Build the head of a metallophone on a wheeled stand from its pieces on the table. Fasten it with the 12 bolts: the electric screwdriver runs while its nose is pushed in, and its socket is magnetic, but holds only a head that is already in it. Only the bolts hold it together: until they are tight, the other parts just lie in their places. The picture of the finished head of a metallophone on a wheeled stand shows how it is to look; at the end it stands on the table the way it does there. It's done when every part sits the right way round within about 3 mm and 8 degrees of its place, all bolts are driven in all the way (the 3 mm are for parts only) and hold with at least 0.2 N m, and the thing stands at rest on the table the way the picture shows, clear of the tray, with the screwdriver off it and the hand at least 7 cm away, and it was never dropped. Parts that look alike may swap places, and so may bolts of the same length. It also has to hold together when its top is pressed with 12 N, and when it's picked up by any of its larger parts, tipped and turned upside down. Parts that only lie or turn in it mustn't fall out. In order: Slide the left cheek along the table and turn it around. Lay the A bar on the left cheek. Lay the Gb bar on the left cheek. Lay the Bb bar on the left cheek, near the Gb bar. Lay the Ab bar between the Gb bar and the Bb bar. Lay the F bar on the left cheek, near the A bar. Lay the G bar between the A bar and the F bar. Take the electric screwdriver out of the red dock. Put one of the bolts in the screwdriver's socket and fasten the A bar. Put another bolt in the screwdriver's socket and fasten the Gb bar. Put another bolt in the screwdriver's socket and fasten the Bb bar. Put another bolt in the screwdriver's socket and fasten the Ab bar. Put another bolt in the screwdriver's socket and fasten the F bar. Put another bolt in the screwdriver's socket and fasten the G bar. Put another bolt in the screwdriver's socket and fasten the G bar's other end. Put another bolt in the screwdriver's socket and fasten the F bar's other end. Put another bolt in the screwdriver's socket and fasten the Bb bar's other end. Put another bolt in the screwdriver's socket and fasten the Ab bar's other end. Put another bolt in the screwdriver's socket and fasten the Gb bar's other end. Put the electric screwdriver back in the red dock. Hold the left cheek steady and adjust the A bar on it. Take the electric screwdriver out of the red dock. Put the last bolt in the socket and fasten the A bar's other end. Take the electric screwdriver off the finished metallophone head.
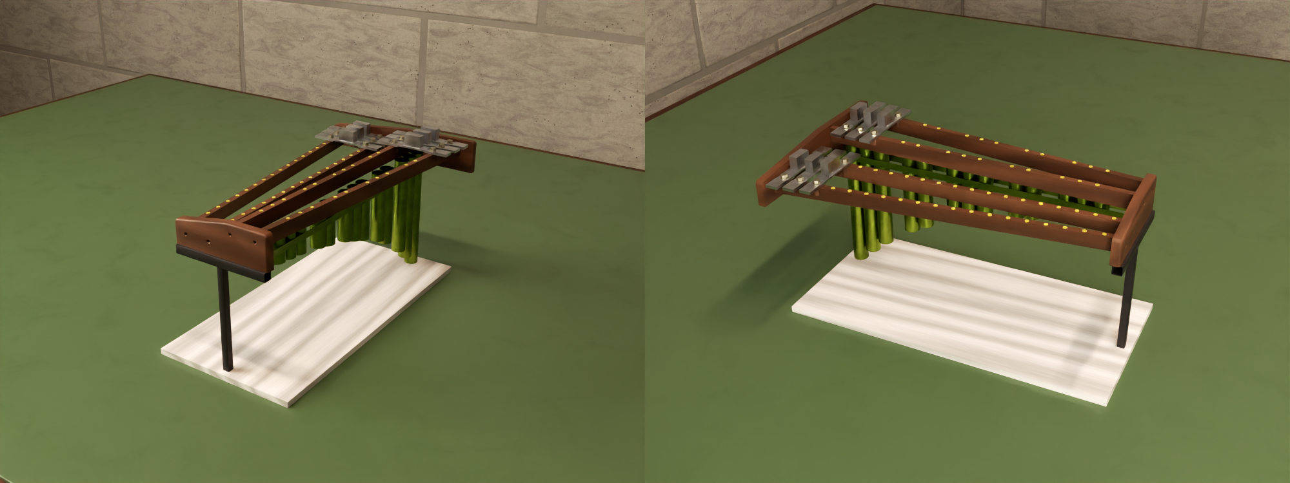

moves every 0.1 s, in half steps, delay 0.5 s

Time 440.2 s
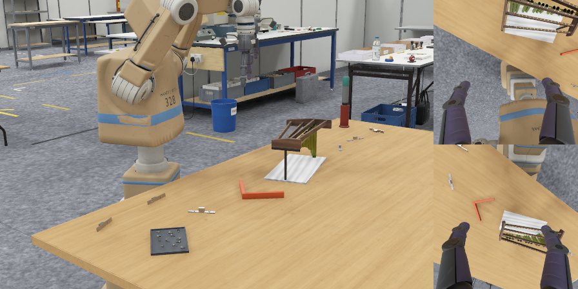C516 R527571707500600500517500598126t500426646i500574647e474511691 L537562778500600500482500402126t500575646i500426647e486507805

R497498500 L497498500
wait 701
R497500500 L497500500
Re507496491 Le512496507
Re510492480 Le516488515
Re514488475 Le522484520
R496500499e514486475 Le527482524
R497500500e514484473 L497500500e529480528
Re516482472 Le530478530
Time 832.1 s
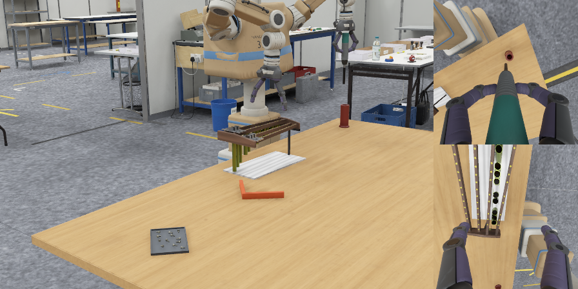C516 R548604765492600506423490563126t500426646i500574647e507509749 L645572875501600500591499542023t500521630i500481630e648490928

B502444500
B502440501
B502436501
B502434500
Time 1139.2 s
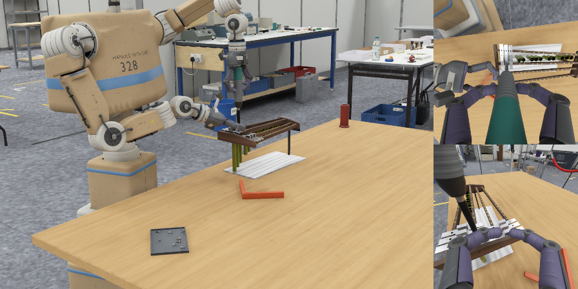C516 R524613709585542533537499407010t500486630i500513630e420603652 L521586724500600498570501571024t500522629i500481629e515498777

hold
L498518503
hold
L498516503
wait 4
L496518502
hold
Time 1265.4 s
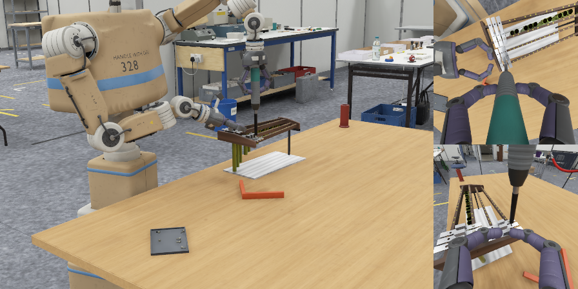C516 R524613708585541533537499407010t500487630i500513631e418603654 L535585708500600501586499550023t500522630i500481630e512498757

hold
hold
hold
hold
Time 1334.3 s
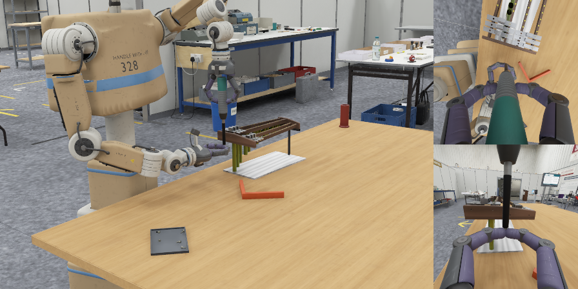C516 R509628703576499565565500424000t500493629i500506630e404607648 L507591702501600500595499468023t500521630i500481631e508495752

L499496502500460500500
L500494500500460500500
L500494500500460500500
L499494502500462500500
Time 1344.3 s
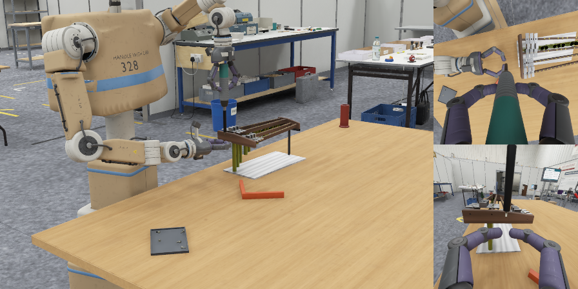C516 R510617703579516559560495420010t500486630i500513630e406604633 L511576704501600500577499564023t500521630i500481631e508492758

R509526507 L526526525
L507534508501502498500
R498500499500502500500 L497532498
R498498499 L497522498
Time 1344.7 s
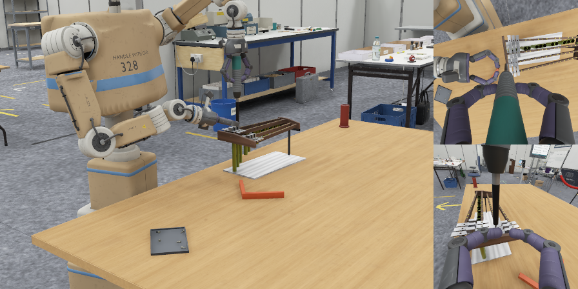C516 R522608708584536540544497410010t500486630i500513630e419603649 L524575715500600499577501563023t500521630i500481631e510491769

L498510499
hold
L496496499
hold
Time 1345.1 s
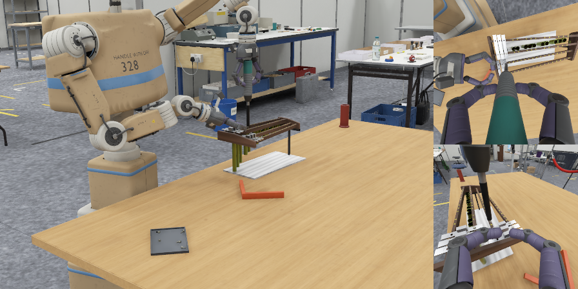C516 R525613709585541533537499407010t500486630i500513630e420603653 L529582720500600499578501562023t500521630i500481631e513496771

hold
hold
hold
hold
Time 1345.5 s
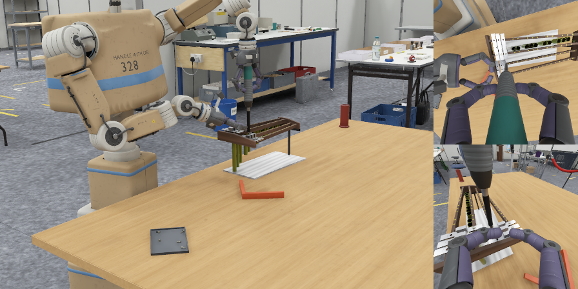C516 R525613709585541533536500407010t500486630i500513630e420603653 L530585720500600499578500562023t500521630i500481631e514497771

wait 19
L498496496
L499498492
L498500493
hold
L496498499
L496502499
hold
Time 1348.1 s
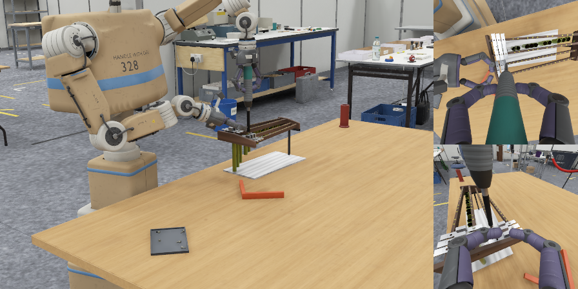C516 R525613709585542533536499407010t500486630i500513630e420603653 L530585719500600499578500562023t500521630i500481631e514497770

hold
hold
hold
hold
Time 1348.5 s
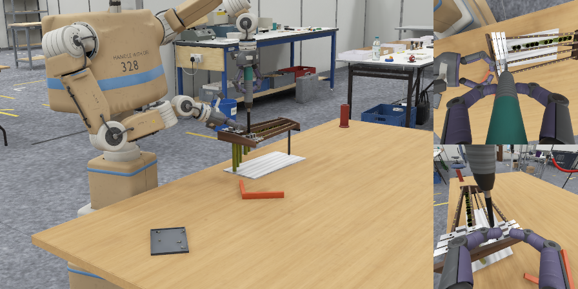C516 R525613709585542533536499407010t500486630i500513630e420603653 L530585719500600499578500562023t500521630i500481631e514497770

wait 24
L496494499
hold
hold
hold
L497500498
hold
hold
hold
L497500500
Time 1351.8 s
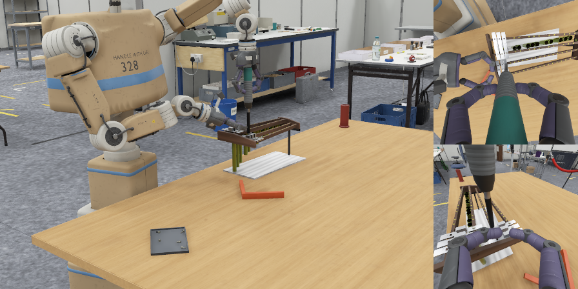C516 R525613709585542533536500407010t500486630i500513630e420603653 L530585719500600499578500562023t500521630i500481631e514497770

hold
hold
hold
hold
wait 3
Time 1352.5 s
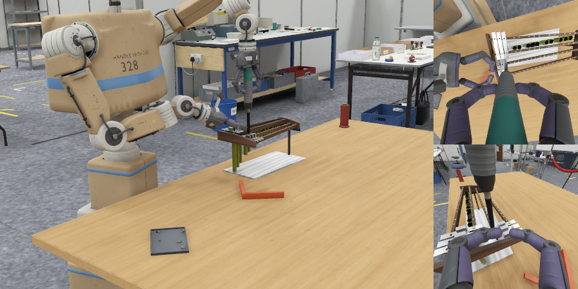C516 R525613709585541533536500407010t500486630i500513630e420603653 L530586719500600499578500562023t500521630i500481631e514498770

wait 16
L498494499
L498492499
hold
L496496499
L494500501
hold
L497500500
hold
hold
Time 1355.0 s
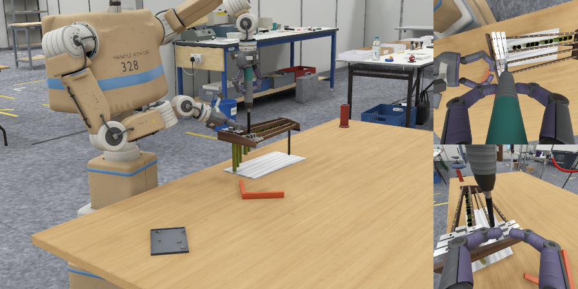C516 R525613709585542533536500407010t500486630i500513630e420603653 L530585719500600499578500562023t500521630i500481631e514497770

hold
hold
hold
hold
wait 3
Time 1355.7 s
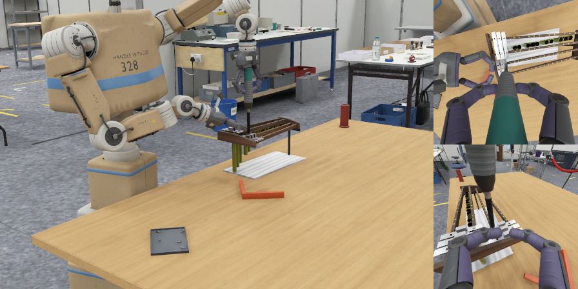C516 R525613709585541533536500407010t500486630i500513630e420603653 L530586719500600499578500562023t500521630i500481631e515498770

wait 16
L497496500
L498490499
L497486498
hold
hold
hold
hold
hold
hold
hold
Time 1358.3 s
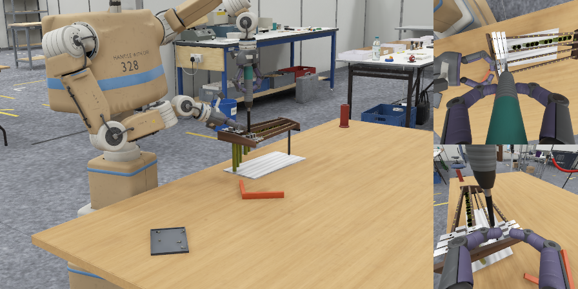C516 R525613709585541533536500407010t500486630i500513630e420603653 L530584719500600499578500562023t500521630i500481631e514497770

hold
hold
hold
hold
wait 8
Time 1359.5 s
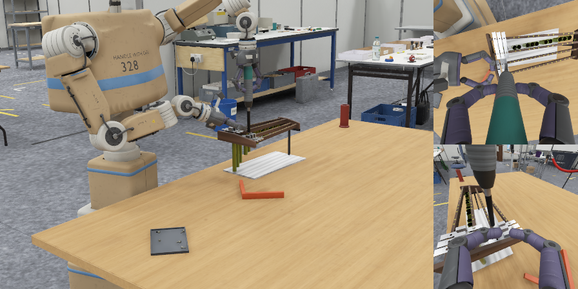C516 R525613709585542533536500407010t500486630i500513630e420603653 L530584719500600499578500562023t500521630i500481631e514497770

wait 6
L497496500
L497498500
L494500501
hold
L496498499
L498500499
L498502499
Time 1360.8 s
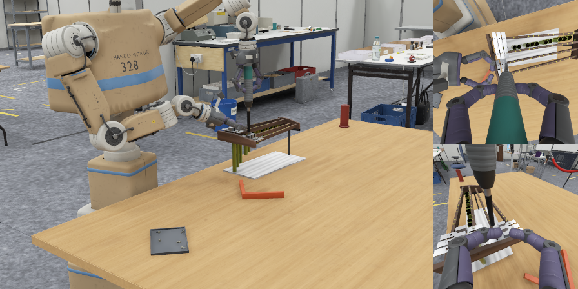C516 R525613709585542533536500407010t500486630i500513630e420603653 L530584719500600499578500562023t500521630i500481631e514497770

hold
L496500499
hold
Lt500487493
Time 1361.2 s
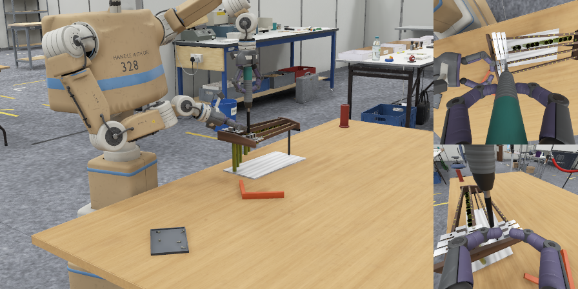C516 R525613709585542533536500407010t500486630i500513630e420603653 L529585719500600499578500562023t500521630i500481631e514498770

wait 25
L497498500
L497496500
L498492499
hold
hold
L496498499
L496502499
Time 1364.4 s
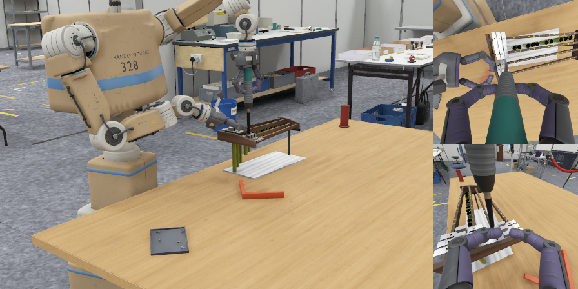C516 R525613709585541533536500407010t500486630i500513630e420603653 L530586719501600499578500562023t500521630i500481631e515498770

hold
hold
hold
hold
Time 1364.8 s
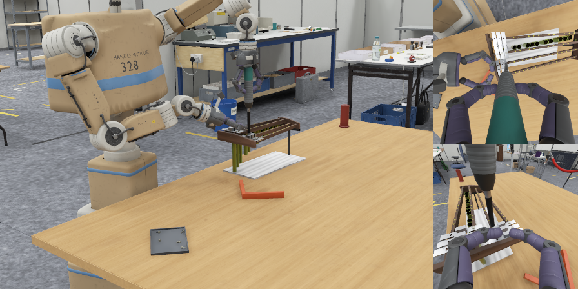C516 R525613709585541533536500407010t500486630i500513630e420603653 L530585719500600499578500562023t500521630i500481631e514498770

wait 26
L496496502
L496492502
hold
L496494499
L496498499
L496502499
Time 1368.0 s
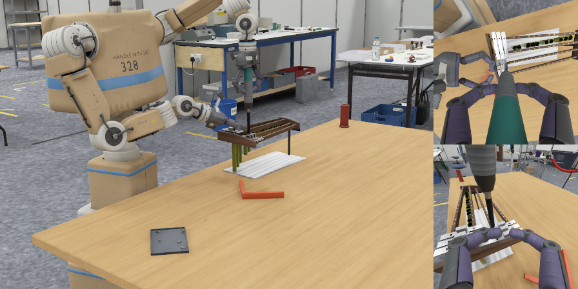C516 R525613709585542533536500407010t500486630i500513630e420603653 L530586719500600499578500562023t500521630i500481631e515498770

hold
hold
hold
hold
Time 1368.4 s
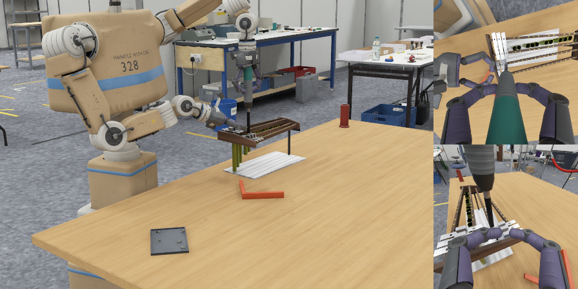C516 R525613709585541533536500407010t500486630i500513630e420603653 L529585719500600499578500562023t500521630i500481631e515498770

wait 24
L496498499
L497494498
L497492498
hold
hold
L497500500
hold
L497500500
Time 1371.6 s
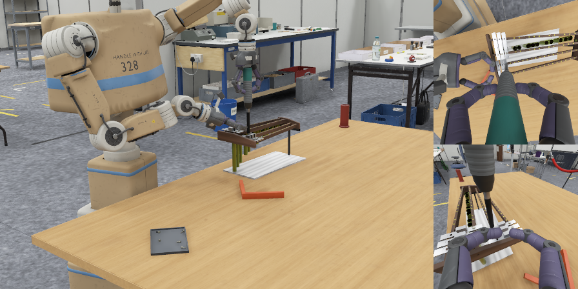C516 R525613709585542533536500407010t500486630i500513630e420603653 L529585719500600499578500562023t500521630i500481631e515498770

hold
hold
hold
hold
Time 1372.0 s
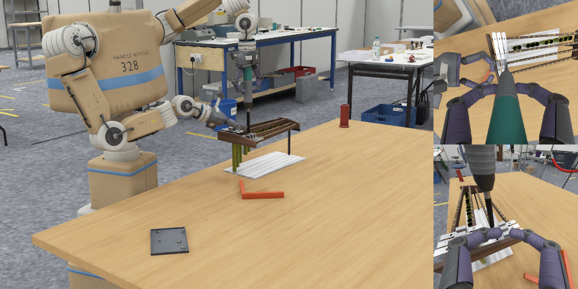C516 R525613709585541533536500407010t500486630i500513630e420603653 L529586719500600499578500562023t500521630i500481631e515498770

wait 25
L497496498
L497490498
L498488499
hold
L496492499
hold
hold
hold
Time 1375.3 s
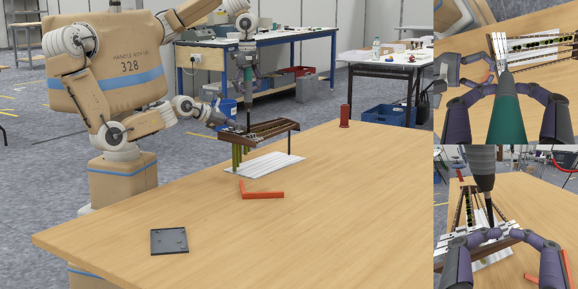C516 R525613709585542533536500407010t500486630i500513630e420603653 L530585719500600499578500562023t500521630i500481631e514497770

hold
hold
hold
hold
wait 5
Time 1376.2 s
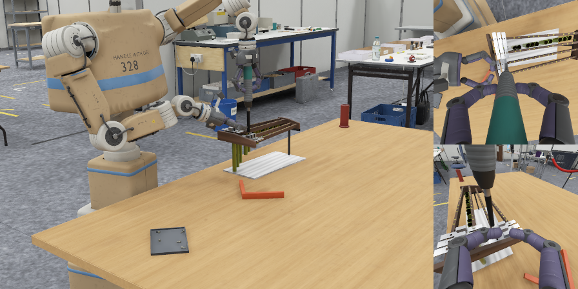C516 R525613709585542533536500407010t500486630i500513630e420603653 L529584719500600499578500562023t500521630i500481631e514497770

hold
hold
hold
hold
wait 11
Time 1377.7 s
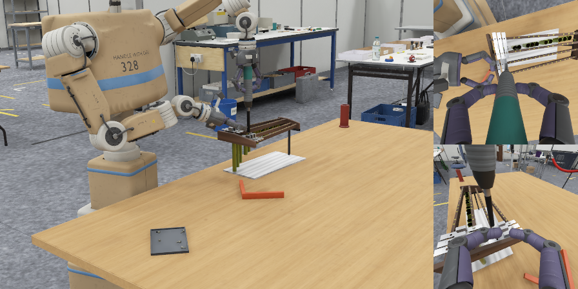C516 R525613709585542533536500407010t500486630i500513630e420603653 L529584719500600499578500562023t500521630i500481631e514497770

L497496500
L497500500
L497502500
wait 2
L497500500e498498499
L496502499
L496500499
hold
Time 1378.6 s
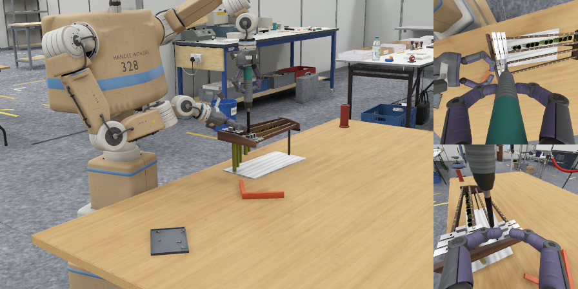C516 R525613709585542533536500407010t500486630i500513630e420603653 L530585719500600499578500562023t500521630i500481631e515498770

hold
hold
hold
hold
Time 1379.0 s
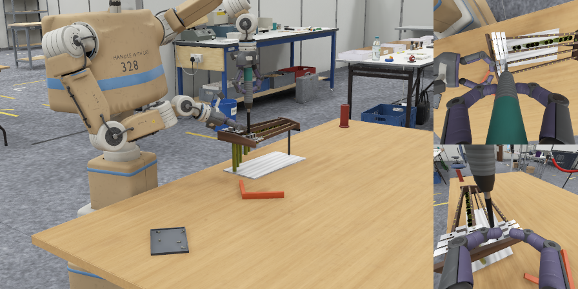C516 R525613709585541533536499407010t500486630i500513630e420603653 L529586719501600499578500562023t500521630i500481631e514497770

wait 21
L496498499
L496494499
L496494499
hold
hold
L496498499
L497502498
hold
hold
L496500499
hold
hold
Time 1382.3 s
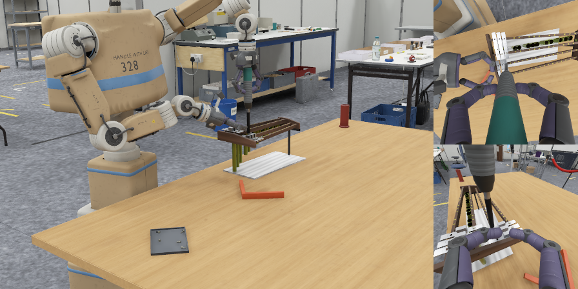C516 R525613709585541533536499407010t500486630i500513630e420603653 L529586719501600499578500562023t500521630i500481631e514497770

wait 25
L498496499
L498492499
L497492498
hold
L496496499
L497502500
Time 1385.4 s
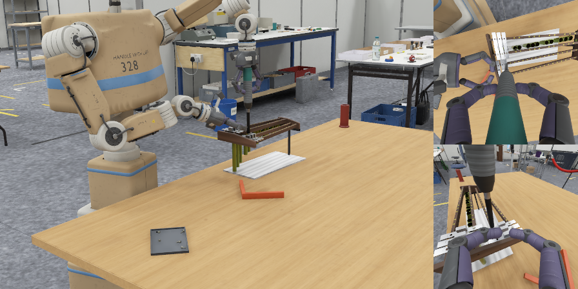C516 R525613709585541533536500407010t500486630i500513630e420603653 L529586719501600499578500562023t500521630i500481631e514497770

hold
hold
hold
hold
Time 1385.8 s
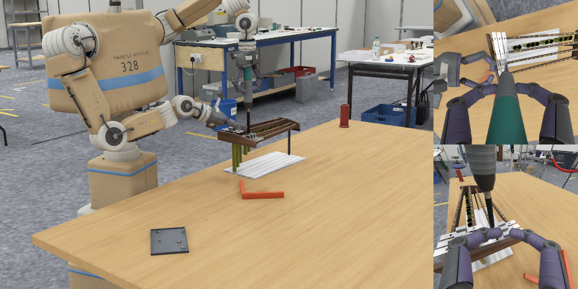C516 R525613709585541533536500407010t500486630i500513630e420603653 L529585719500600499578500562023t500521630i500481631e514497770

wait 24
L497496500
L497492500
L497492500
hold
L496496499
L496500499
hold
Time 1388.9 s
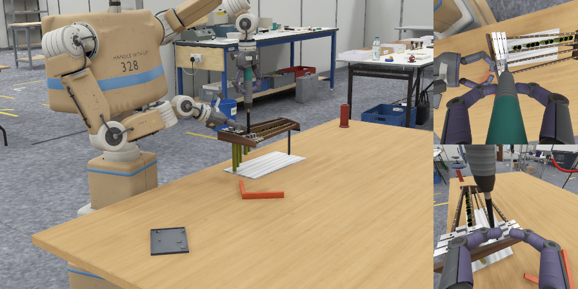C516 R525613709585542533536500407010t500486630i500513630e420603653 L530585719500600499578500562023t500521630i500481631e514497770

L497498500
hold
hold
hold
hold
